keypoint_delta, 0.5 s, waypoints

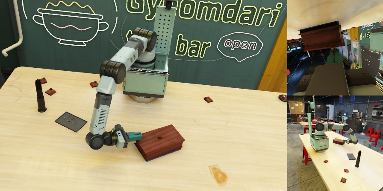R 74 1065 1046, 92 16 36, -37 0 93, 6. Camera 1917, 6 61 79, 100 -9 0

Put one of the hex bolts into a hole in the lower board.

R500506500498499505502499495
